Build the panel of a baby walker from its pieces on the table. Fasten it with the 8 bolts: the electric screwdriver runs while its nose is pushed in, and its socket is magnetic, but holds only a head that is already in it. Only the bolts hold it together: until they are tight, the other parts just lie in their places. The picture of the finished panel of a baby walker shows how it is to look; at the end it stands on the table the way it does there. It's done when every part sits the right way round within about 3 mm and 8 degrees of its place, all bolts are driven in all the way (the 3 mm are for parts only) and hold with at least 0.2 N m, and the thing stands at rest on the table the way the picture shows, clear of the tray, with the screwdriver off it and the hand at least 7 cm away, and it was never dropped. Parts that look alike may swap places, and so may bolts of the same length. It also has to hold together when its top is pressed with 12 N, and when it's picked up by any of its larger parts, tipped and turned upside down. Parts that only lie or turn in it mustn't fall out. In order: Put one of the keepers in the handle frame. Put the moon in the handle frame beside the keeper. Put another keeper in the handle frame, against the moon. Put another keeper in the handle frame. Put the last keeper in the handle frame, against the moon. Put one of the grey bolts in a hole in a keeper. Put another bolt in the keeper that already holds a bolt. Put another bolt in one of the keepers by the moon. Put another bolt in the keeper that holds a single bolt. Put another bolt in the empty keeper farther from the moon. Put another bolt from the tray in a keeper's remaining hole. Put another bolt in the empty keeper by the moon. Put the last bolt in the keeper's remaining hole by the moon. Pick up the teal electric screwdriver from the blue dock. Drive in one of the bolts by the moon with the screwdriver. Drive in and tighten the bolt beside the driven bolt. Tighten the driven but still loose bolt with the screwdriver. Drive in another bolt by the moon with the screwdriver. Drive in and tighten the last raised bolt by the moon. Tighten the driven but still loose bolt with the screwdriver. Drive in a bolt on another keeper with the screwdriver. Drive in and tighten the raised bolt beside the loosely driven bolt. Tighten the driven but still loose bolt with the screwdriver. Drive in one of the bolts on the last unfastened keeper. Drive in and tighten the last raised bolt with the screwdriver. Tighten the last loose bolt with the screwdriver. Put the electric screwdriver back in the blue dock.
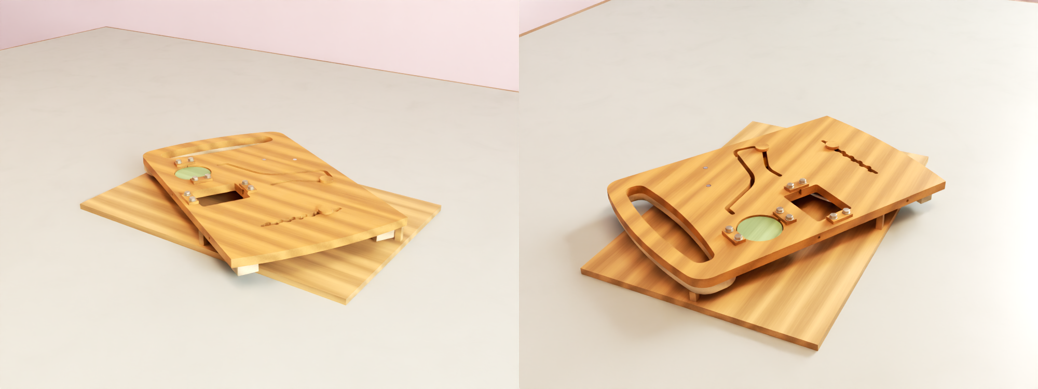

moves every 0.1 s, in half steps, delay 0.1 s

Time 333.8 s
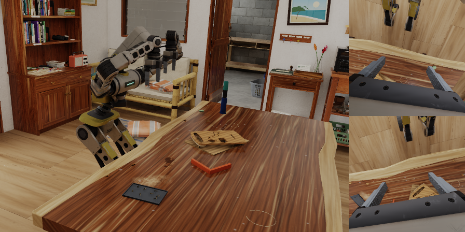C518 R476588668500600499540501592110e424566631 L496585744500600500540500592110e504564807

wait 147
L502500499
L503502497497502499500
L507502490492504497500
L512502484489504496500e499502507
L517504479487506495500
L522502475483508490500e499502513
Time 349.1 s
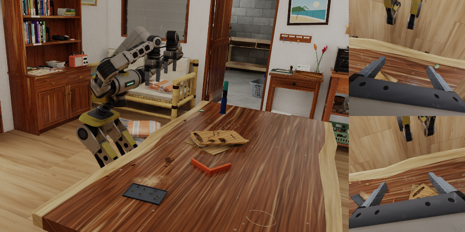C518 R476588668500600499540501592110e424566631 L497585742501600497541502591110e504564807

L527502471477510488500
L532500468474512485500e497506519
L539498463475516483500e495506519
L544490461472518477500e496506521
L550486459468520472500e499508522
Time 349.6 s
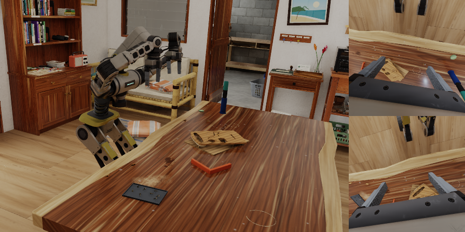C518 R476588668500600499540501592110e424567631 L505586734512596475552515584110e503565811

L554480459468522466500e499510527
L558472459467526460500e497512528
L560464463469526455500
L560456467470528447500e495514528
L557446471472530440500e492512532
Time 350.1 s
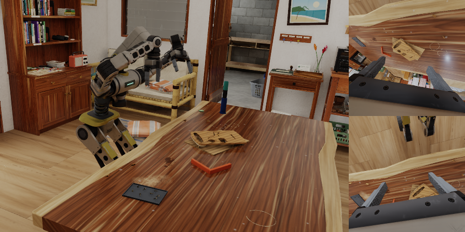C518 R476588668500600499540501592110e424567631 L520579723532577445575515565110e503569818

L552436475473530433500e493514534
L547432482477530427500e493518534
L536428488479528422500e491520534
L523422497481528417500e491522534
L508420503485526411500e491522534
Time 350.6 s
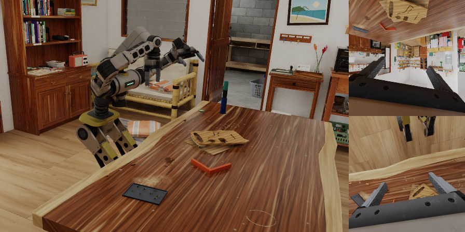C518 R476588668500600499540501592110e424567631 L533564717548540422588479543110e501573826

L494426507489524405500e490522533
L479432507489522400500
L466438508490520397500e492520526
L453444508492518397500
L439448505493520398500
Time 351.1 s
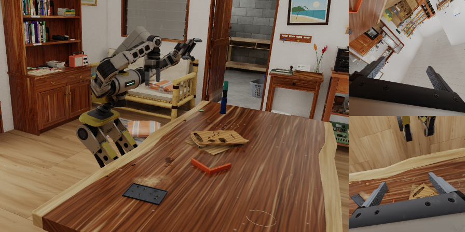C518 R476588668500600499540501592110e424566631 L531543718537485408542414531110e499578834

L430460505495522404500
L424472505497524409500e493492503
L421492509502526416500
L425518509512528423500
L433540512522526425500
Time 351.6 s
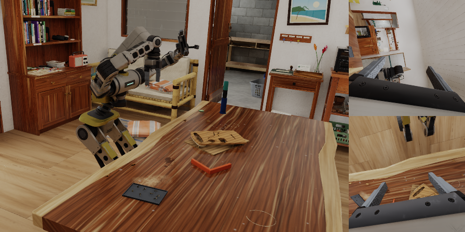C518 R476588668500600499540501592110e424567631 L512534719494468406466412533110e497578836

L448562516530524428500
L465580524536522434500
L483594531543520439500
L501600541548516444500
L517600554552514449500
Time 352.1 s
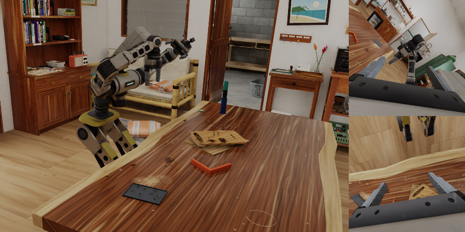C518 R476588668500600499540501592110e424566631 L500549724465505407426437525110e493572837

L531596565554510454500
L541588574557504460500
L547578582556500464500
L550566589557498471500
L550552594555494476500e486482502
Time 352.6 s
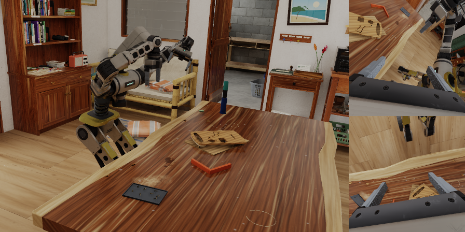C518 R476588668500600499540501592110e424566631 L508576743473566430405468506110e489569838

L546540595552490479500
L542528595548490481500
L536520591544488485500
L529512586541488489500
L524504579538488492500e488488499
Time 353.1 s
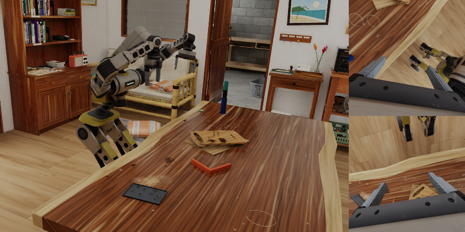C518 R476588668500600499540501592110e424566630 L520587769493594466402488487110e486567839

L519500568533488494500
L512496558526488495500
L508496549523490497500
L506496539516492497500
L503496527513494499500
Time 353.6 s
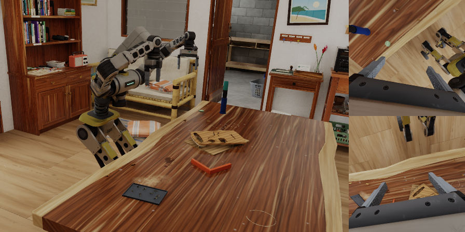C518 R476588668500600499540501592110e424566631 L525587787500600493403498474110e484565839

L501498517
L501500506
L501500502502500499500
hold
hold
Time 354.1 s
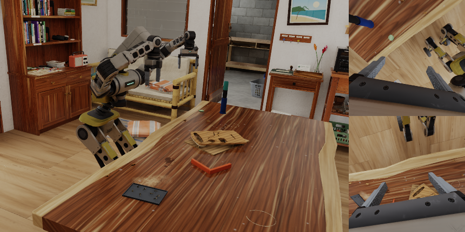C518 R476588668500600499540501592110e424566631 L525586791501600499404500471110e484565840

hold
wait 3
R500494500 L500494500
R500480500e500480500 L500480500e497478499
R500464500e500462500 L500466500e496460502
R500458500e499456498 L500458500e499454503
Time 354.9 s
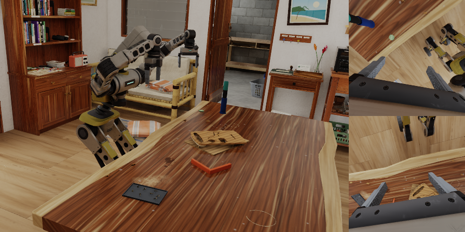C518 R476585668500600499540501592110e424565631 L526583791501600500404501471110e483563839

R500464500e499462498 L500464500e501462502
R500476500 L500476500
hold
hold
hold
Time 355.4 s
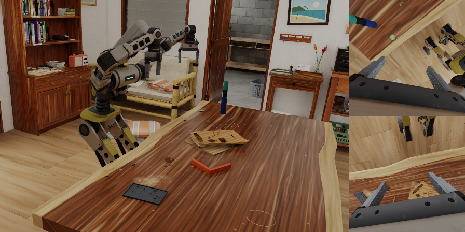C518 R476579668500600499540501592110e424557631 L525577791501600500404501471110e483555839

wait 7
L499502498
L501510493500504500500
L504524483500512500500e518514501
L505546467500524500500
L505566452500532500460
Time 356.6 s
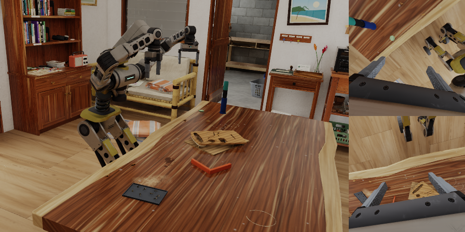C518 R476578668500600499540501592110e424557631 L526579789501600500403501475110e485556839

L505578441500538500460
L508584438500542500460
R500500500 L506582438498542501464
L503580437498542501500e529504472
L502582436498542501500
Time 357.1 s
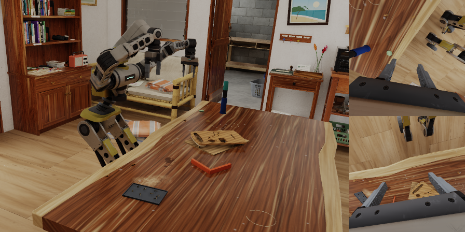C518 R476578668500600499540501592110e424557631 L527597776501600500400501507056e493560835

L502584436500542500500
L505586437499542498500
L507584436497542499500
L508584438498542501500e537514445
L510584439500542500500
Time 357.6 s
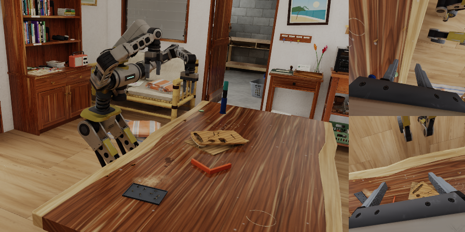C518 R476578668500600499540501592110e424557630 L528622757500600500412500548045e503563824

L509584441500542500500
L508582444498542501500
L511574449497536499500
L510564458499530498500
L506544473499520498500
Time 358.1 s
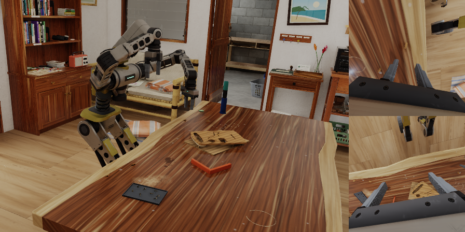C518 R476578668500600499540501592110e424557631 L530643743499600500435500576045e512570808

L501526487
L500510496500502500500e501498493
hold
hold
hold
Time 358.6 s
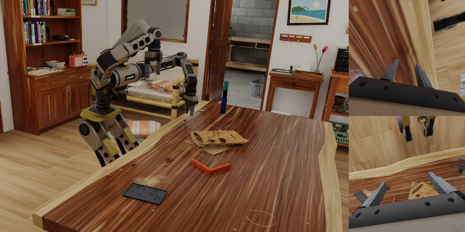C518 R476578668500600499540501592110e424556630 L531651738500600500445500583045e514573803

hold
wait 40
L498502501499508498500
L496502500502526495500
L490504498503548492490
L488506497503568488500
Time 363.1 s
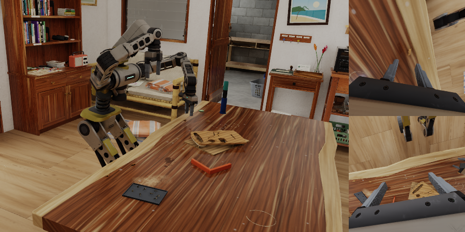C518 R476578668500600499540501592110e424557630 L531651738502600500452501588045e514573804

L486506498504580485500
L486504498502586484500e496494511
L486504498497586484500
L485506500495586485500
L487508499494584485500
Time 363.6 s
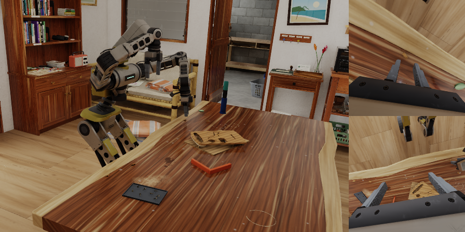C518 R476579668500600499540501592110e424557630 L528653737515599496522501597035e513572806

L488508499492584486500e491512543
L489508500491572489500
L491508500492550492500
L496506500497528497500
L497504499499512498500
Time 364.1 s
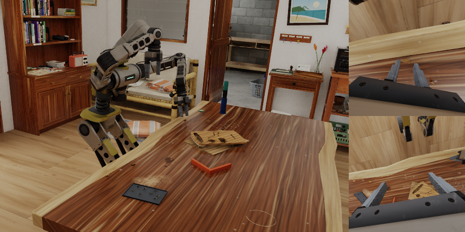C518 R476578668500600499540501592110e424557631 L525655737518596477579500562035e511576817

L500502500500502500500
hold
hold
hold
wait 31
L500500500500500500503
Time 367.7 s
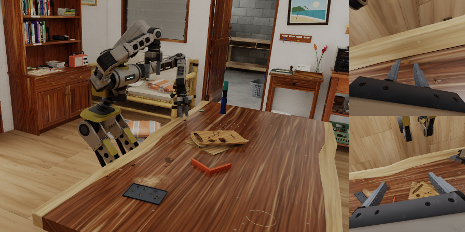C518 R476578668500600499540501592110e424557631 L524655737517596476582500558035e511577817

L500504500
L502512499500500500494
L502518499
L500516500
L500514500
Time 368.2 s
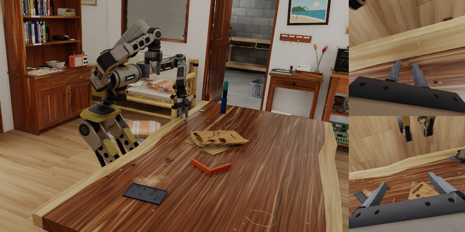C518 R476578668500600499540501592110e424557631 L525658737517596476582500558032e512578817

L500514500
L500510500
L500506500
hold
hold
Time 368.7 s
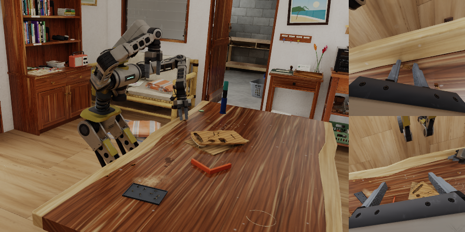C518 R476578668500600499540501592110e424557631 L524660737517596476582500558032e512579816

hold
hold
hold
hold
hold
hold
hold
hold
hold
hold
hold
hold
hold
hold
hold
hold
hold
hold
hold
hold
hold
hold
hold
hold
hold
hold
hold
hold
hold
hold
hold
L500500500500500500468
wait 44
L500490500
L500476500
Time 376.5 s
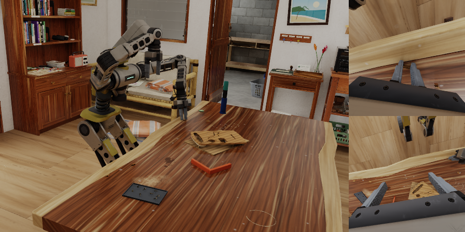C518 R476578668500600499540501592110e424557631 L525661737517596476582500558020e512579816

L502450499e491472508
L499424498
L499412498
L501418502
L503440501
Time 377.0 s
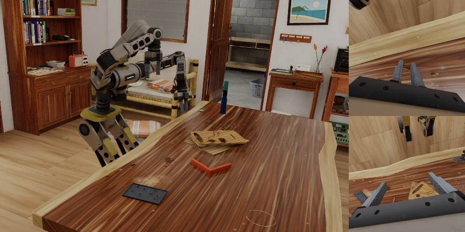C518 R476579668500600499540501592110e424557630 L524645737517596476582500558020e509573819

L500464500
L500484500
hold
hold
hold
hold
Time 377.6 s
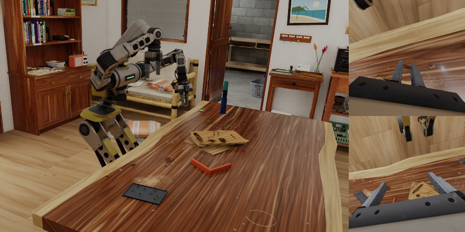C518 R476578668500600499540501592110e424557630 L525636737517596476582500558020e508570820

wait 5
R499500498 L498500496 B500500496
R493500494500502500500 L498500490500502500500 B500500488
R486500489500506500500 L498500481500506500500 B500500478
R480500485500508500500e475500493 L497500473500508500500e506490473 B500500469
R478500485500508500500 L495500469500508500500 B500500461
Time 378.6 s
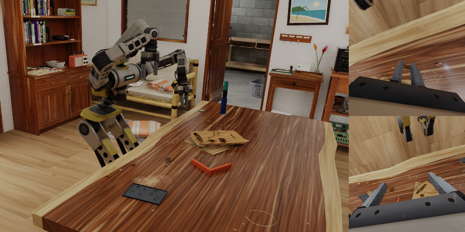C518 R470578663500600498547501588110e419557629 L524636729515596475586500551020e511570815

R478500485500506500500e473500494 L493498470500506500500 B501500454
R478500485500506500500 L494498472500506500500 B501500447
R479500487500506500500e474500496 L493500475500508500500 B500500440
R478500490500506500500 L491500475499508498500 B500500434
R480500494500506500500e477498502 L490500478499506498500 B500500429
